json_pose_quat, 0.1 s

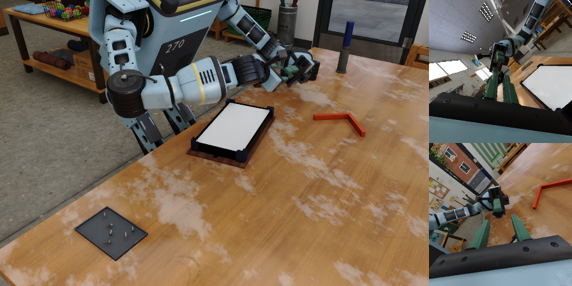R 519 -30 195, 0 94 -34, 87 -17 -47, 46. L 513 38 174, 0 -97 26, -52 -22 -83, 12. Base. Camera 1007 -1016 645, -50 67 -55, 80 60 0
{"right": {"position": [0.519, -0.030, 0.195], "rotation": [0.498, -0.708, -0.411, -0.286], "gripper": 0.046}, "left": {"position": [0.513, 0.038, 0.174], "rotation": [0.211, 0.164, -0.586, 0.765], "gripper": 0.012}, "base": [0.000, 0.000, 0.000]}

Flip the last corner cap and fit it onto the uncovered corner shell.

{"right": {"position": [0.519, -0.029, 0.195]}, "left": {"position": [0.516, 0.023, 0.177], "rotation": [0.211, 0.159, -0.566, 0.781], "gripper": 0.010}}
